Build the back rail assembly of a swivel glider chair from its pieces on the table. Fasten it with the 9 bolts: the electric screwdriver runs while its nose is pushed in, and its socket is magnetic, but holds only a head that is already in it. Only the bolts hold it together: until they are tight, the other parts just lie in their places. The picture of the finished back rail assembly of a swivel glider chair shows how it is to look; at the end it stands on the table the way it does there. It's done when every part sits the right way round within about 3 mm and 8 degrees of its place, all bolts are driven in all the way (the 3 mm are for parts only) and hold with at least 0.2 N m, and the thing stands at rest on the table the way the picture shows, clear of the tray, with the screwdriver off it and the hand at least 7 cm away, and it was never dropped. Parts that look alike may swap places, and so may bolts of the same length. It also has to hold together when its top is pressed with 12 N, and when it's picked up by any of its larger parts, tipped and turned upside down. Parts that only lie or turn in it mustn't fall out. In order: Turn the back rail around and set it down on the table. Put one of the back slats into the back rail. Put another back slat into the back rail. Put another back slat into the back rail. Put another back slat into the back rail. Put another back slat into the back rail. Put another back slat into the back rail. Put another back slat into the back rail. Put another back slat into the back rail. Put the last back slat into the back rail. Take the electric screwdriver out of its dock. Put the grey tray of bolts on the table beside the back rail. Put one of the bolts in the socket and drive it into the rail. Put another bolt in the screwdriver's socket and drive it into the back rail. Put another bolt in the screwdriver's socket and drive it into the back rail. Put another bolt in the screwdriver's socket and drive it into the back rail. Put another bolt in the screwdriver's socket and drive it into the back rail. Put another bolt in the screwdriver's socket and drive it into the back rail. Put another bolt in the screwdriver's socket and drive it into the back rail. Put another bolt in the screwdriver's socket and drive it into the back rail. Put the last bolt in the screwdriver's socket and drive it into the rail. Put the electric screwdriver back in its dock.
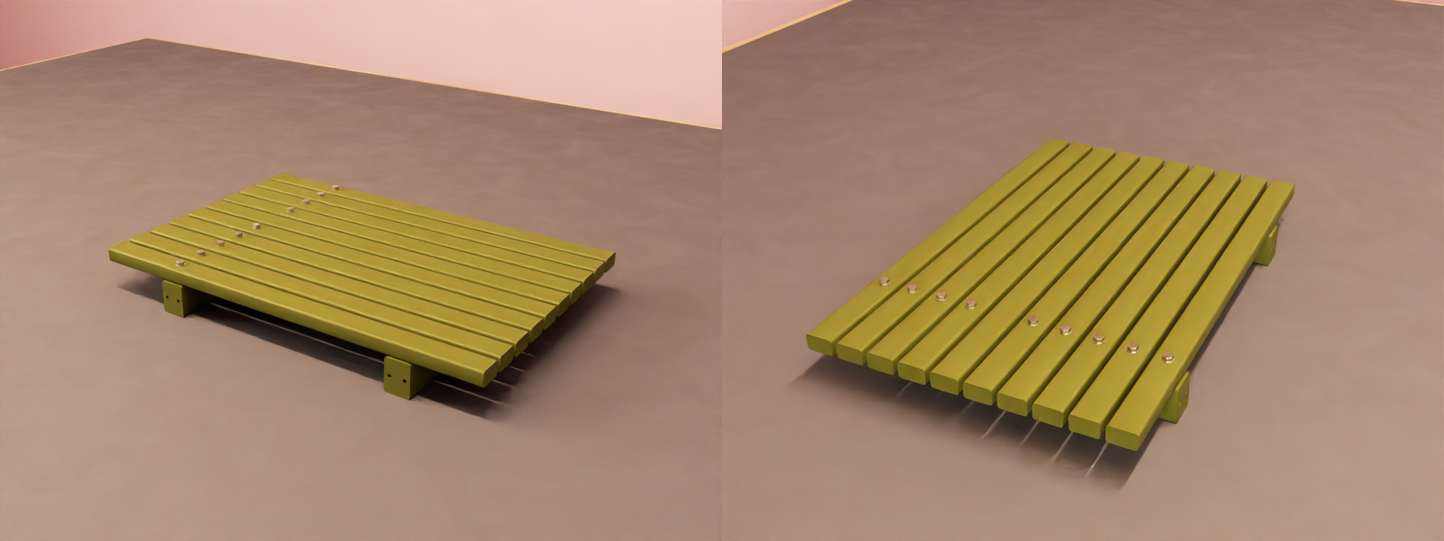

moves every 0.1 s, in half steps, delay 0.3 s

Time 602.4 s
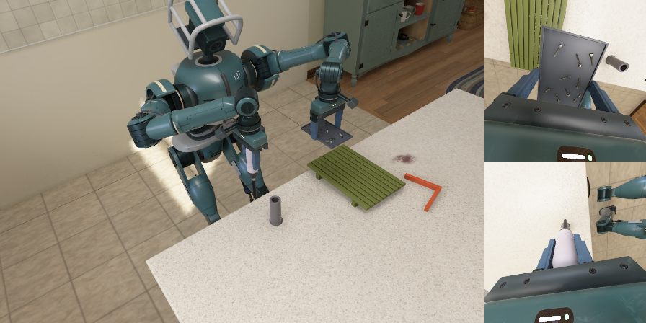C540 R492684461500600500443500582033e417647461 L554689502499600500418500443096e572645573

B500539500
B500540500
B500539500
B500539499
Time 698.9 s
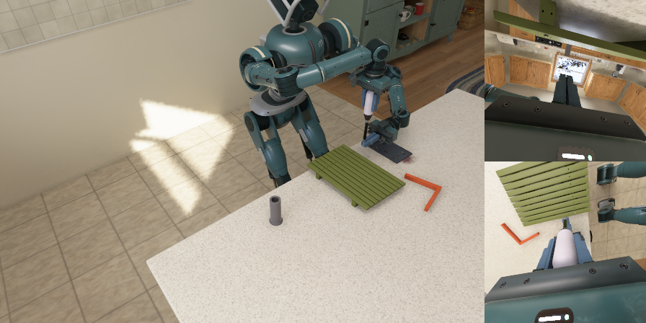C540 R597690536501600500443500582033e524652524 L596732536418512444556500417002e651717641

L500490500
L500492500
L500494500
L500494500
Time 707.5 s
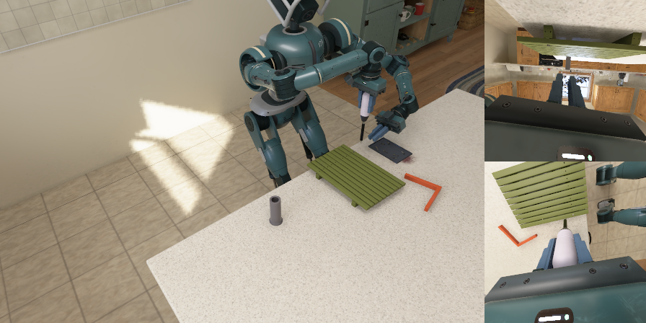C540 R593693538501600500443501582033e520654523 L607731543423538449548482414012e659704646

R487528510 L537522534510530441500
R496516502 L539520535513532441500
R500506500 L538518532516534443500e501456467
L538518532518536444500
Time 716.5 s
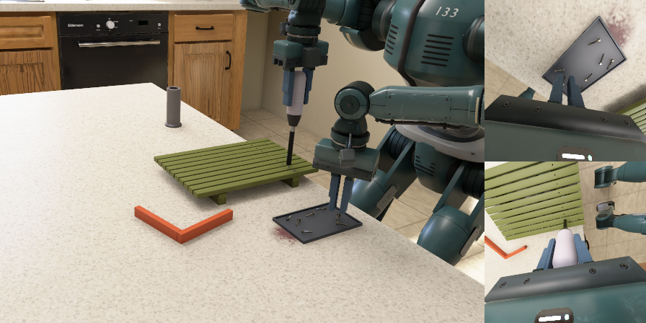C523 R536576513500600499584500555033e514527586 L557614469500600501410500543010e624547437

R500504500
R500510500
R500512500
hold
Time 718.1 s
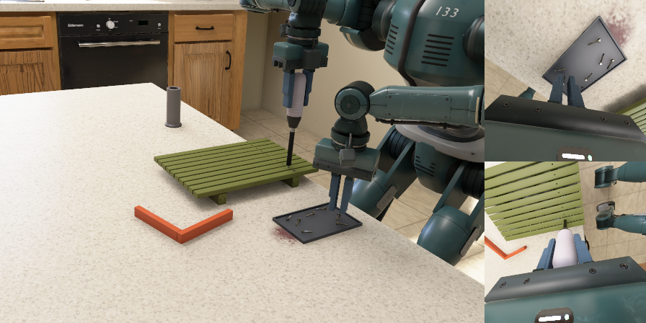C523 R537577513500600499584500555033e514528586 L557614469500600501410500543010e624547437

hold
R500510500
hold
hold
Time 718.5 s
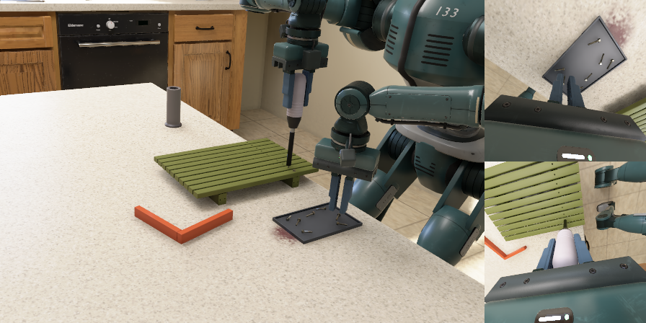C523 R537577513500600499584500555033e514528586 L557614469500600501410500543010e624547437

hold
hold
R500510500
hold
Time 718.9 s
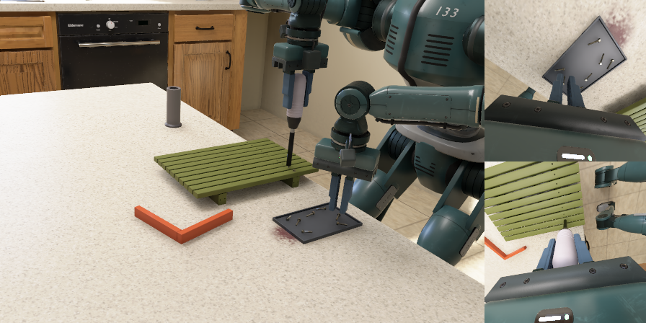C523 R537577513500600499584500555033e514528586 L557614469500600501410500543010e624547437

hold
hold
hold
hold
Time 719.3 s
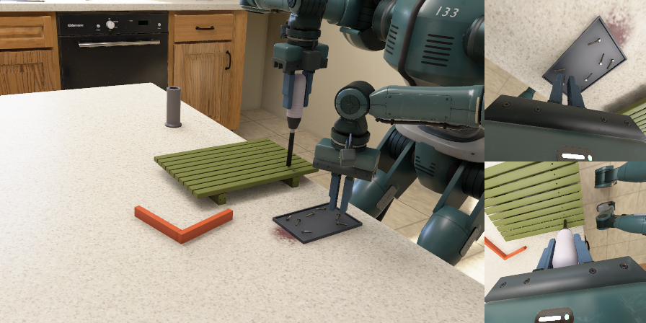C523 R537577513500600499584500555033e514528586 L557614469500600501410500543010e624547437

R500510500
hold
hold
hold
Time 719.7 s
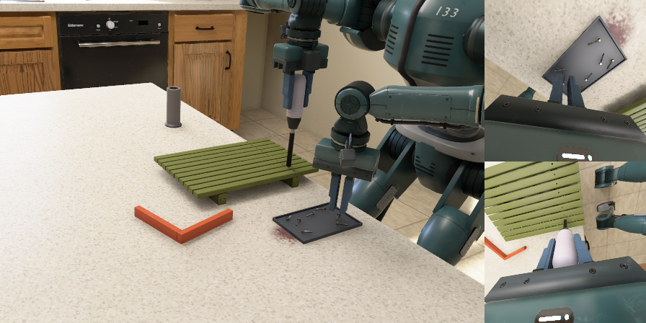C523 R537577513500600499584500555033e514528586 L557614469500600501410500543010e624547437

hold
R500510500
hold
hold
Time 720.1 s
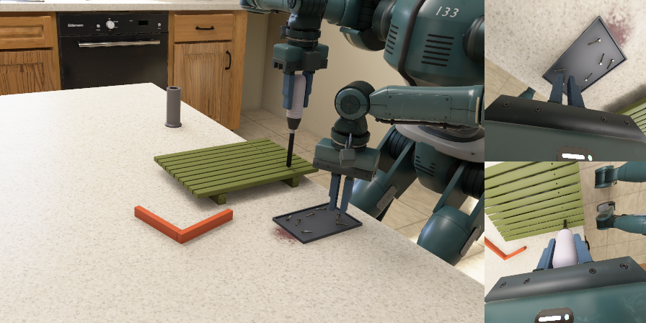C523 R537578513500600499584500555033e514528586 L557614469500600501410500543010e624547437

hold
hold
hold
hold
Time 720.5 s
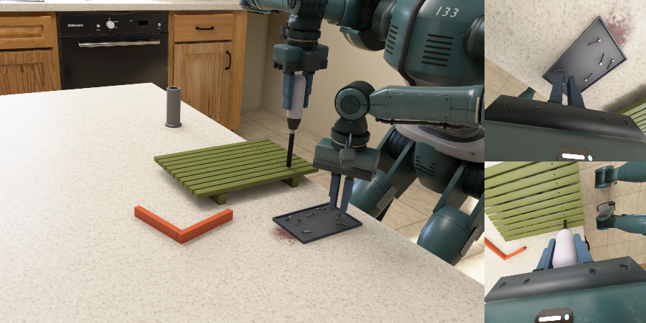C523 R537578513500600499584500555033e514528586 L557614469500600501410500543010e624547437

R500510500
hold
hold
hold
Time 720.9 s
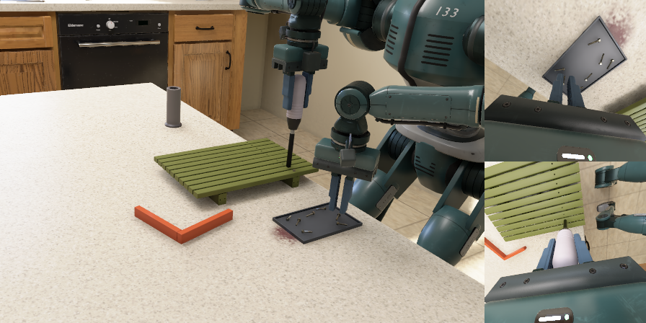C523 R537578513500600499584500555033e514528586 L557614469500600501410500543010e624547437

hold
hold
R499510502
hold
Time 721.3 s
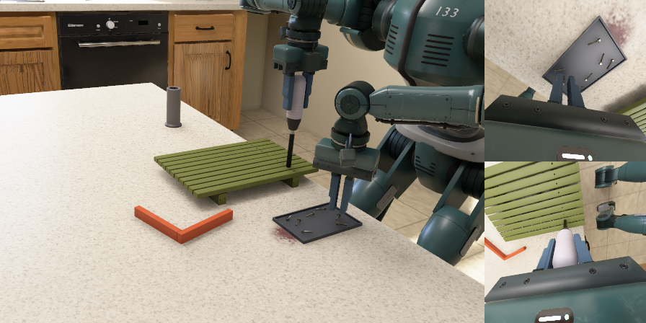C523 R537578513500600499584500555033e514528586 L557614469500600501410500543010e624547437

hold
hold
L500502503
L501504506500498500500
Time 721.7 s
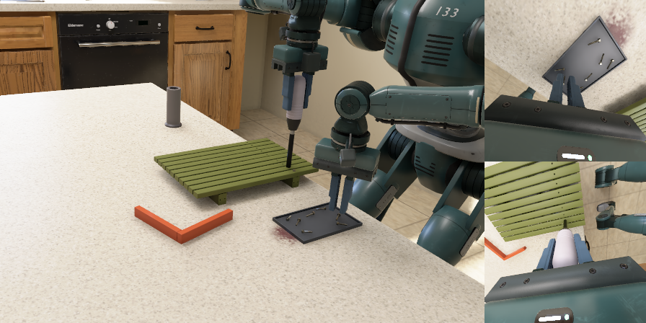C523 R536578513500600499584500555033e514528586 L557614469500600501410500543010e624547437

R498510499 L504506508500496500500
L504506508
L504506508500496500500
L502508507
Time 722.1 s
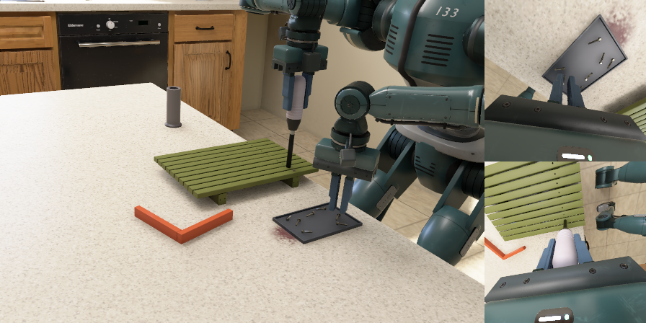C523 R537578513500600499583501556033e514528586 L557614469500600501410500543010e624547437

L502510504
L500512500
L500512500
L498512499
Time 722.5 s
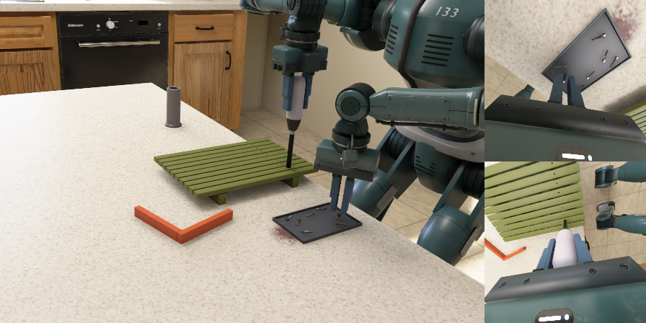C523 R536578513501600499583500555033e514529586 L558616471500600500408500540010e623547437

L498510499
L500510500
L500510500
L499510502
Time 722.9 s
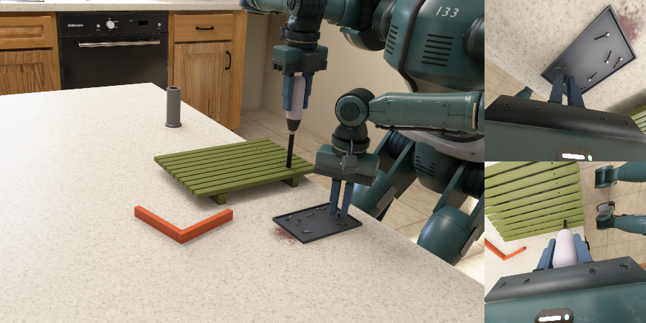C523 R536578513501600499583500555033e514529586 L558618471500600501408500540010e623549437

L499508502
L500506500
L500500500
hold
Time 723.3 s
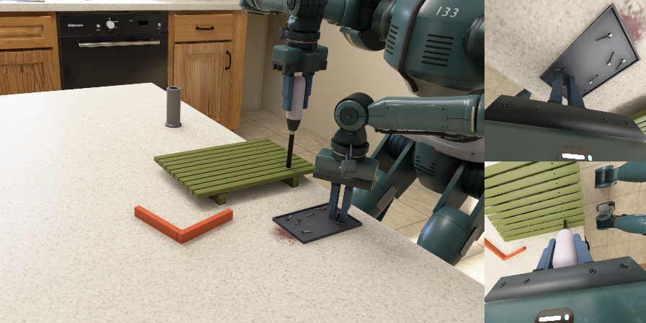C523 R536578513501600499583500555033e514529585 L558620471500600500408500540010e623550437

hold
hold
hold
hold
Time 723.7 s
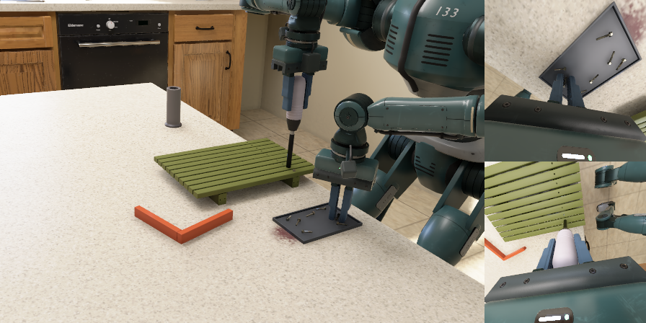C523 R536578513501600499583500555033e514529586 L558620471500600500408500540010e623550437

L498502499500500500490
hold
hold
hold
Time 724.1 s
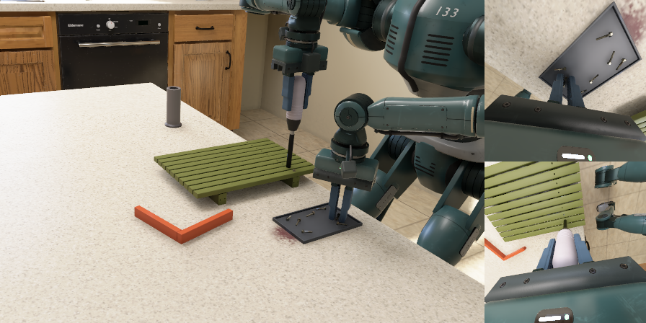C523 R536578513501600499583500555033e514529585 L558620471500600501408500540010e623550437

L499500502
L499492502
L500480500
L500462497
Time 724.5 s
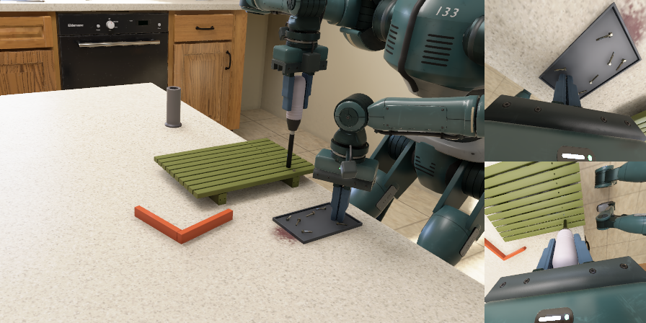C523 R536578513500600499584500555033e514529585 L558620471500600500408500540002e623550437

L500446497
L498456499
L500484500
hold
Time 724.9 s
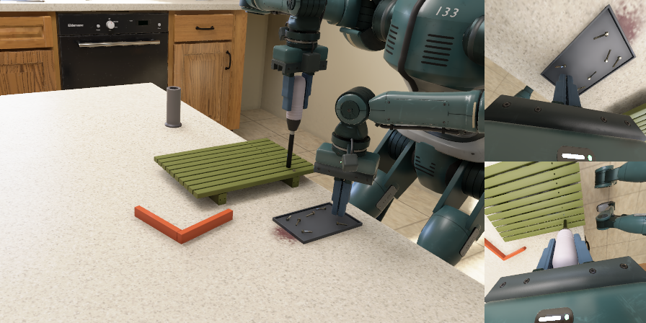C523 R536578513501600499584500555033e514529586 L558616471500600501408500540002e624548437

R500510500
hold
hold
hold
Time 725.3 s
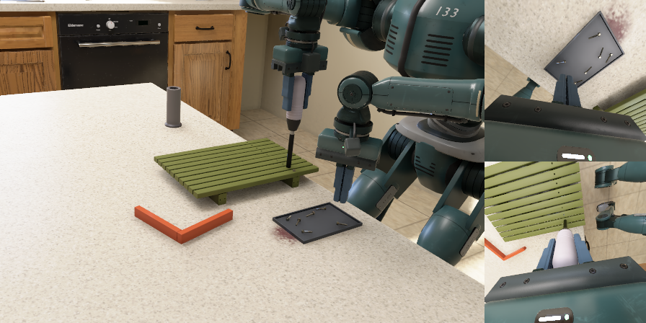C523 R536578513501600499584500555033e514529585 L558610471500600500408500540002e624545436

hold
hold
hold
hold
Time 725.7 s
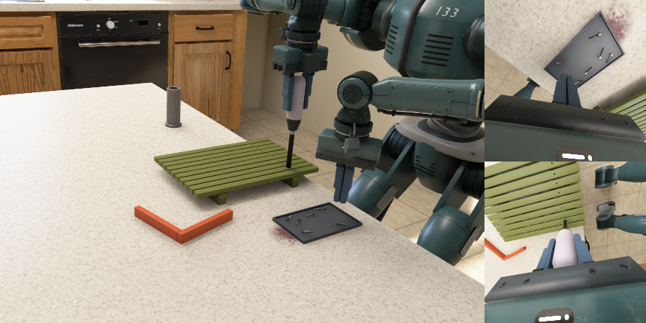C523 R537578513500600499584500555033e514529585 L558610471500600500408500540002e624545436

L498500499
hold
hold
hold
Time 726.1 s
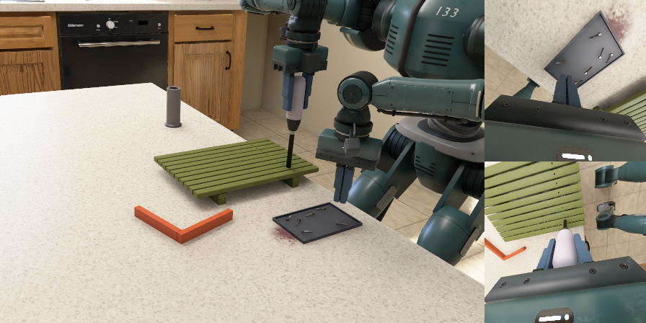C523 R537578513500600499584500555033e514529585 L558610471500600500408500540002e624545436

hold
hold
hold
hold
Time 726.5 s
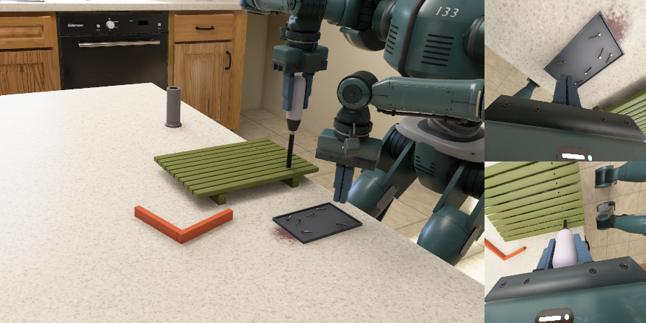C523 R537578513500600499584500555033e514529585 L558610471500600500408500540002e624545436

hold
hold
hold
hold
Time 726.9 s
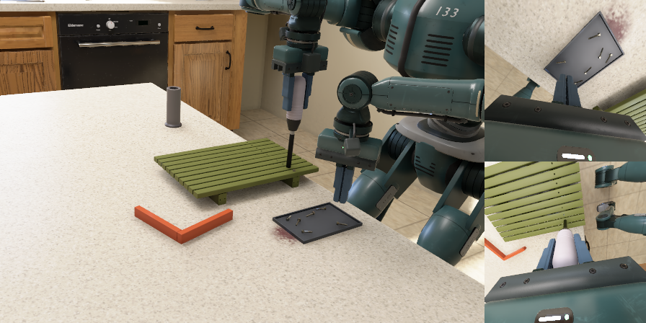C523 R537578513500600499584500555033e514529585 L558610471500600500408500540002e624545436

hold
hold
hold
hold
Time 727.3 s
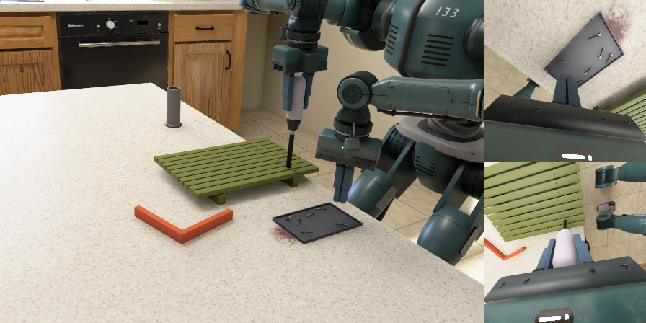C523 R537578513500600499584500555033e514529585 L558610471500600500408500540002e624545436

hold
hold
hold
hold
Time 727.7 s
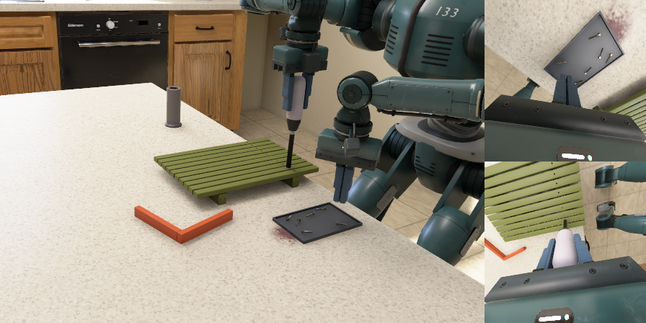C523 R537578513500600499584500555033e514529585 L558610471500600500408500540002e624545436

hold
hold
R499508502 L496500505503496502500
R500504500 L491498511511490506500
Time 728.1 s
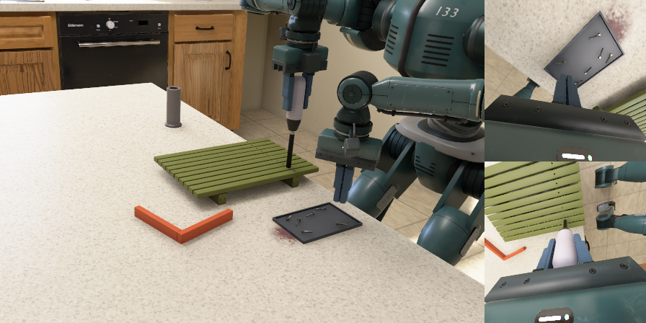C523 R537578513500600499584500555033e514529585 L558610471500600500408500540002e624545436

R502500501 L482498519524482512500
R502498501 L472496529536474519500
R502498501 L468494536545468521500
R502498501 L466490539551466520500
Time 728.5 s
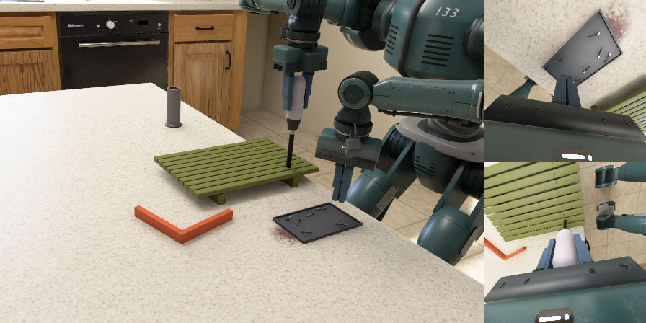C523 R536578513500600499584500555033e514528586 L557610472498600504407497537002e625546436

R502496501 L466488539553466517500
R500492500 L466486539556468514500
R500490500 L467486538558470511500
R500488500 L468484536559472509500
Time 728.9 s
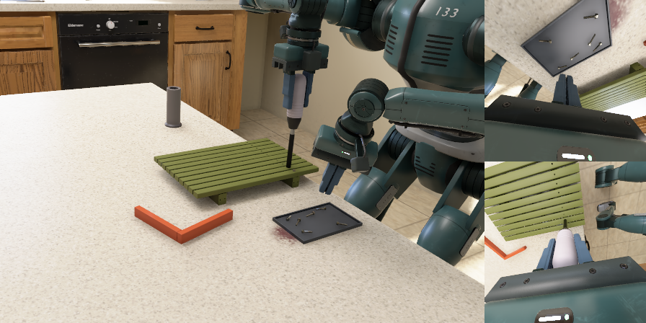C523 R537577513500600498584501555033e514528586 L550608480480592533404475510002e631552435

R500480500 L468484536561474507500
R500468500 L468484536560478505500
R497456495 L468482536562482503500
R493440487 L471480533562484503500
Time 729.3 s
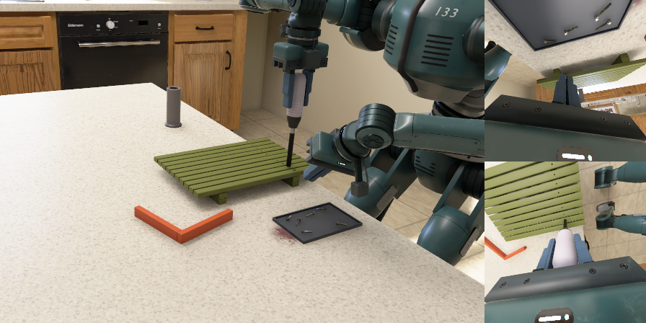C523 R537577513500600499583500555033e514528586 L543605488462569562408471475002e637561436

R483432473 L471482533557488502500
R473434460 L473482534548492500500
R473446460 L477482532531496499500
R480464471 L482482526516498500500
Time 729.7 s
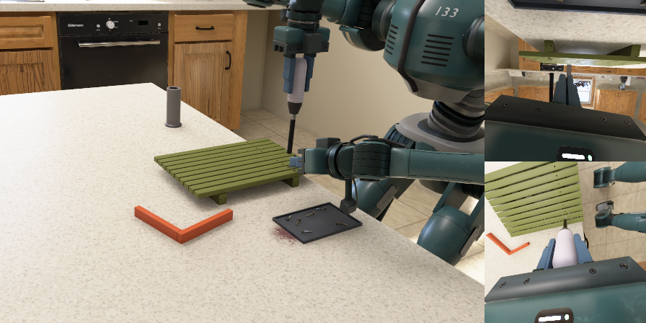C523 R536567512500600499584500555033e515523584 L536601496450534580414486451002e638574442

R488480483500500503500 L488484518
L494490511
L499494504500500500500
hold
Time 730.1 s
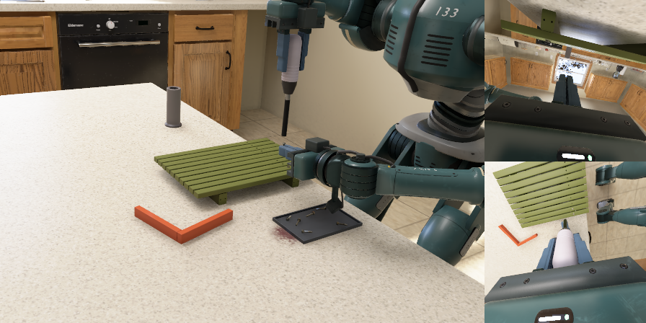C523 R531555504501600499584500555033e519518577 L530597502446512583416500446002e634582448

L500500500
hold
hold
hold
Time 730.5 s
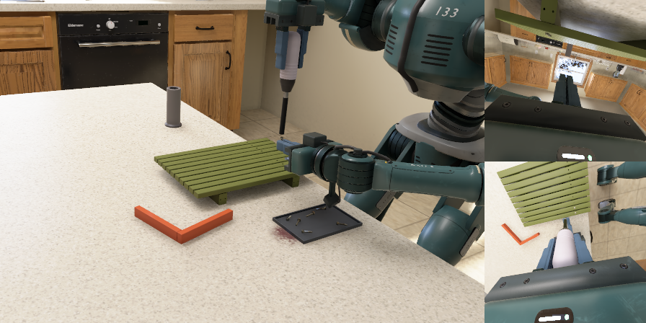C523 R530555503500600499584501555033e520517576 L530596504446512583416500446002e634582448

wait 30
L500498500
L498496499e498492496
L498494499
L498492499
L500492500
L500492500
L500494500
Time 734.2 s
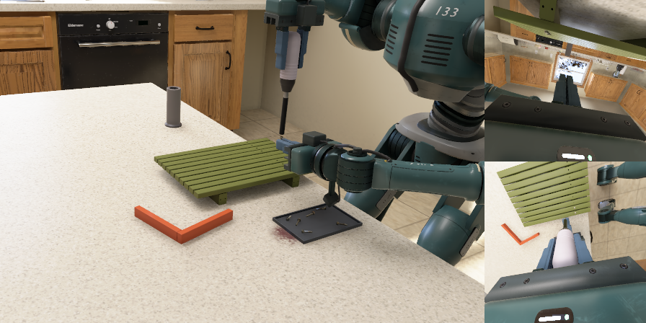C523 R530555504500600499584501555033e519517576 L529595504446512583416500446002e633581447

L500494500
L500494500
L500494500
L500492500
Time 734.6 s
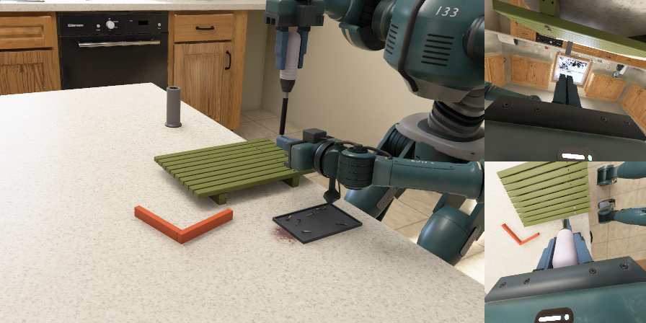C523 R530555504500600499584501555033e519517576 L529593504446512583416500446002e633580447

L499492502
L499490502502500501500
R500498500 L500500500
hold
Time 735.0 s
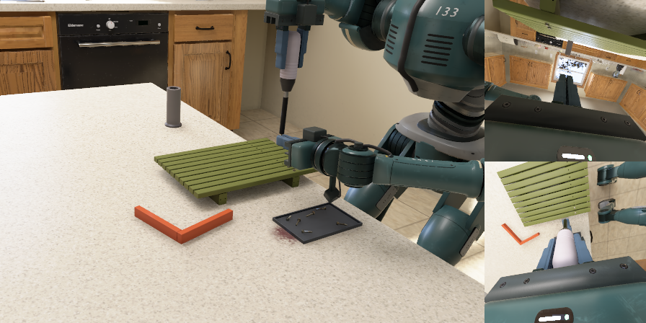C523 R530554503500600499584501555033e520517576 L529593504446513583416500446002e633580446

hold
hold
hold
hold
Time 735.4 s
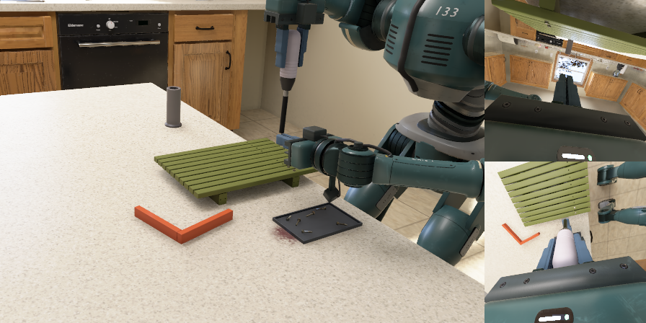C523 R530554503500600499584501555033e520517576 L529592504446512583416500446002e633580447

L500498500
L500494500
L500490500
L500488503
L500486503
L500486500
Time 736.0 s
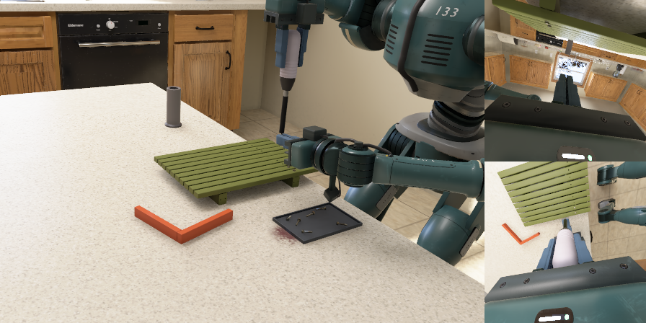C523 R530554503500600499584501555033e520516576 L529592504446512583416500446002e633580446

L498488499
hold
L500494500
L500500500
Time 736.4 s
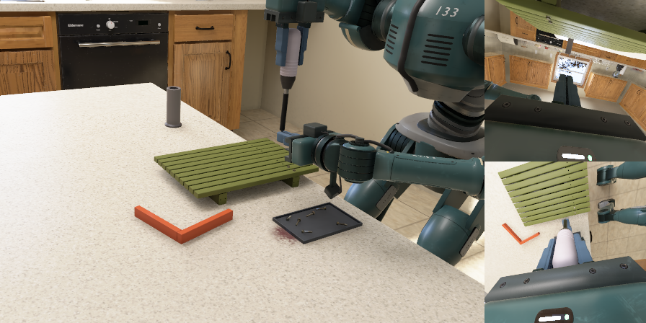C523 R530553504500600499583501555033e520516576 L529591504446513583416500446001e633579446

L501504498
hold
L500500500
hold
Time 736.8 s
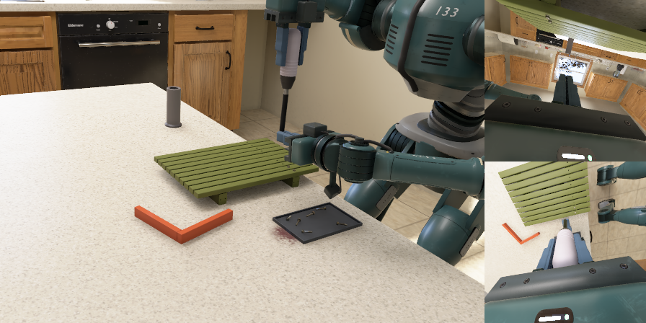C523 R530553503500600499583501555033e520516576 L529591504446512583416500446001e633579446

hold
hold
hold
hold
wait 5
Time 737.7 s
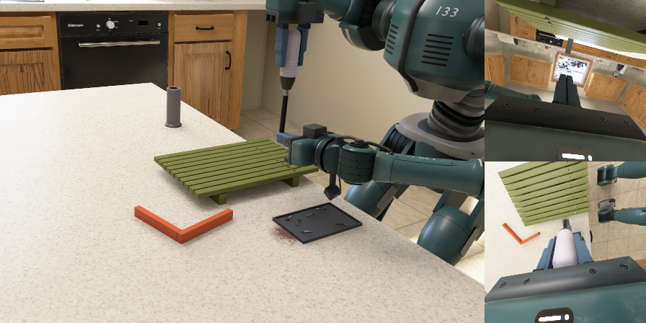C523 R530554503500600499584501555033e520516576 L529591504446512583416500446001e633579446

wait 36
L500498500502500501514
L500498500502500501511
L500498500500500500500
L502498501
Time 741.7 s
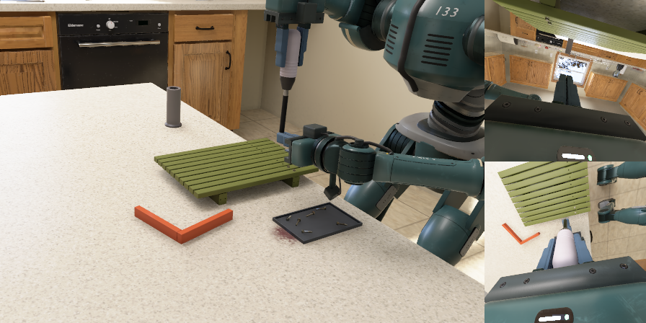C523 R530554503500600499584501555033e520516576 L529591504446512583416500446001e633579446

L504498498
L507500491
L512502482497500500500
R500504503 L515508466487502500500
